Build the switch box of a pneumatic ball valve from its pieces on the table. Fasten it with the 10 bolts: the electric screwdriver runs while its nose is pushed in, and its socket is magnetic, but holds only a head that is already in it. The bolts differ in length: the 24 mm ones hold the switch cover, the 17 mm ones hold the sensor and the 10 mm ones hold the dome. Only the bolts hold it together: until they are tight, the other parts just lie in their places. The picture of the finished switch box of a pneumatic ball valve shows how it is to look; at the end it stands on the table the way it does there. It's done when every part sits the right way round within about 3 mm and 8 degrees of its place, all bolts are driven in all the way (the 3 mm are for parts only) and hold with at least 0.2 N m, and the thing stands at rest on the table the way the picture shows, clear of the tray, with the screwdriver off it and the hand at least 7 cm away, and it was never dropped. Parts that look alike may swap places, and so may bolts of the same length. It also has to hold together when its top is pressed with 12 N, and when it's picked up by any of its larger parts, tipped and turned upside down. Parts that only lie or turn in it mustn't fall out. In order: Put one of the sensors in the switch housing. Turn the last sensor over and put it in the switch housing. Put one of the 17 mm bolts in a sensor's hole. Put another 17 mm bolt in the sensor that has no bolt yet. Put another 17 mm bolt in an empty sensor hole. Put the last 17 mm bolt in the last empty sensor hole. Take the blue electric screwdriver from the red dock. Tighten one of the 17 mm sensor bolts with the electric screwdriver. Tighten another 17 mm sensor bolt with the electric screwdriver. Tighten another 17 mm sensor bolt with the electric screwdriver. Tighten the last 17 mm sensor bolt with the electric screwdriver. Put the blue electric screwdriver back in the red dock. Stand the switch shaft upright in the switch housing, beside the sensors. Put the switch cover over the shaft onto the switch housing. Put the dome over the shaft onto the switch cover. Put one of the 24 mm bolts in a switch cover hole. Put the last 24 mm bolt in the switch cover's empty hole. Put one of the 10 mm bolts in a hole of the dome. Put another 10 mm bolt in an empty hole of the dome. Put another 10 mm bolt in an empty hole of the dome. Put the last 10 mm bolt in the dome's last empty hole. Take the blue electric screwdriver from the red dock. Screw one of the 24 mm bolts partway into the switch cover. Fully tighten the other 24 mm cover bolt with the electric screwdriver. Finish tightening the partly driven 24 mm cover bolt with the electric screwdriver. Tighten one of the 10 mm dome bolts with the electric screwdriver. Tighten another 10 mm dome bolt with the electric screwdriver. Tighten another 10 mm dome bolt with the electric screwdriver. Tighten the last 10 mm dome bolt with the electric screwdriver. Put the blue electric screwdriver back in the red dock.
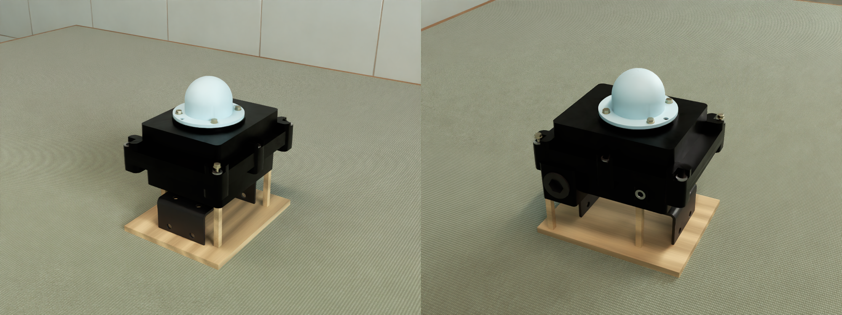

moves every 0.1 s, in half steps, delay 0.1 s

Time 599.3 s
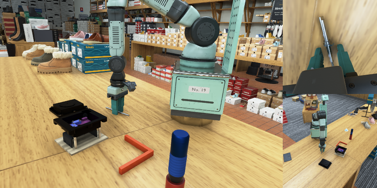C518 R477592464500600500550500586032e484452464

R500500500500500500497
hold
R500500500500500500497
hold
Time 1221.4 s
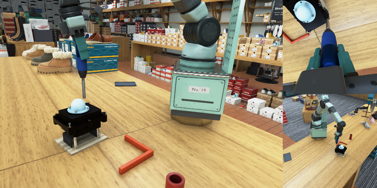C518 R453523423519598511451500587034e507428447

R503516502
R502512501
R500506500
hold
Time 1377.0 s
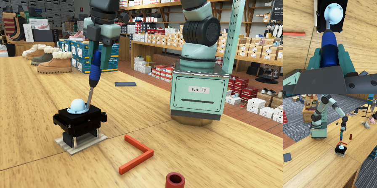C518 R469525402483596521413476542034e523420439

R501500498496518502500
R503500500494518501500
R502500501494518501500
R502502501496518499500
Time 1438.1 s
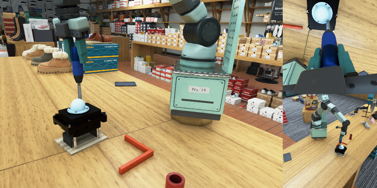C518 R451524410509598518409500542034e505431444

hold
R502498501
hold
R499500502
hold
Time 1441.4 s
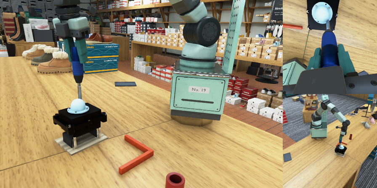C518 R451524410509598518409500542034e505431444

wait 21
R500504500
hold
R500506500
hold
R500506500
hold
hold
R500506500
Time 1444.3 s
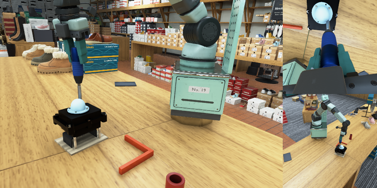C518 R451524410509598518409500542034e505431444

hold
R500506500
hold
R500506500
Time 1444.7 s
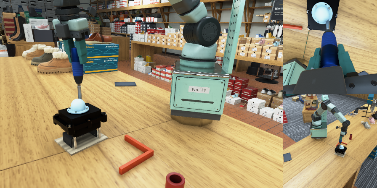C518 R451524410509598518409500542034e505431444

hold
R500506500
hold
R500506500
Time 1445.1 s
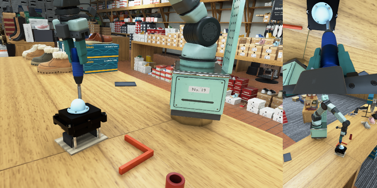C518 R451525410509598518409500542034e505431444

hold
R500506500
hold
R500506500
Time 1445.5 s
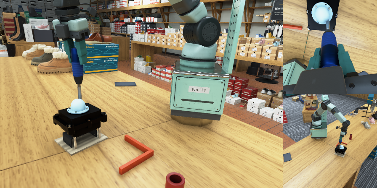C518 R451525410509598518409500542034e505431444

hold
R500508500
hold
hold
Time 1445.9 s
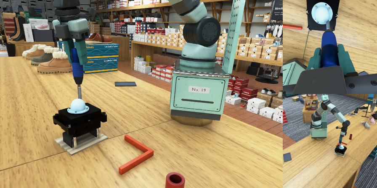C518 R451525410509598518409500542034e505431444

hold
hold
hold
R500508500
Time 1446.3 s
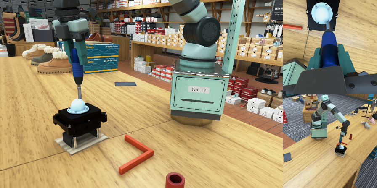C518 R451525410509598518409500542034e505432444

hold
hold
hold
hold
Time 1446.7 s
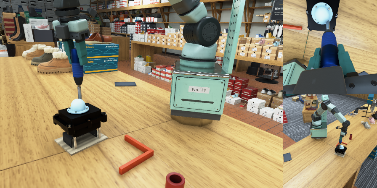C518 R451525410509598518409500542034e504432444

hold
hold
hold
hold
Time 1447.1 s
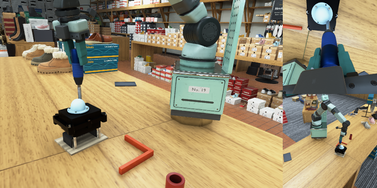C518 R451525410509598518409500542034e504432444

hold
hold
hold
R500504500
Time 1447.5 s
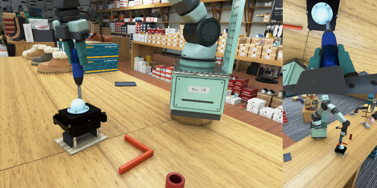C518 R451525410509598518409500542034e504432444

R500500500
R500496500
hold
hold
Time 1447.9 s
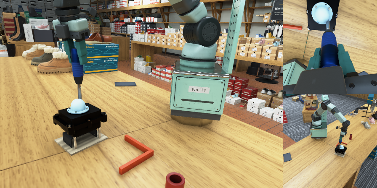C518 R451525410509598518409500542034e505431444

hold
hold
hold
hold
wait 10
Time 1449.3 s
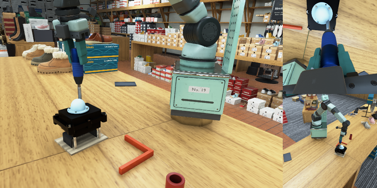C518 R451525410509598518409500542034e505431444

hold
hold
hold
hold
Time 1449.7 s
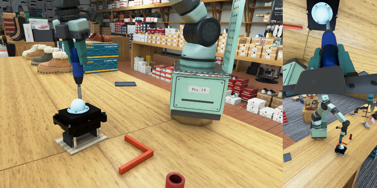C518 R451525410509598518409500542034e505431444

hold
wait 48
R500498500
R500496500
R500492500
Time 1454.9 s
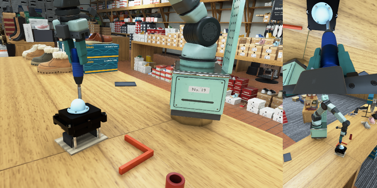C518 R451525410509598518409500542034e505431444

R500488500
R499484502
R500486507
R502488514
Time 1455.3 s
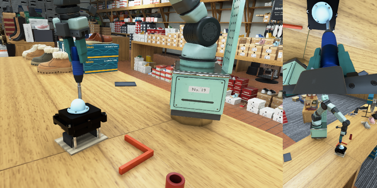C518 R451524410509598518409500542034e505431444

R503490524
R502492531
R502494538500498500500
R504498540
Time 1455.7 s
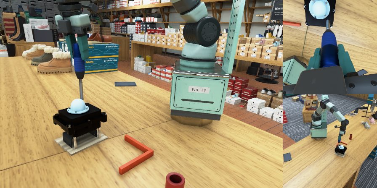C518 R452521415508598518409500542034e507428447

R503504537
R503510527
R502516518
R500520510
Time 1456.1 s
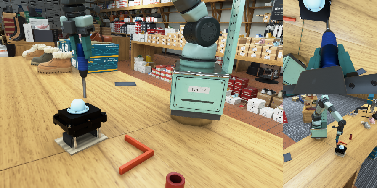C518 R452522422508598518409500542034e508426451

R499520504
R500520503
R502514501
R501508498
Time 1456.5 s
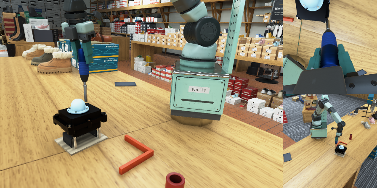C518 R452527424508598518409500542034e507427451

hold
R500500500
hold
hold
hold
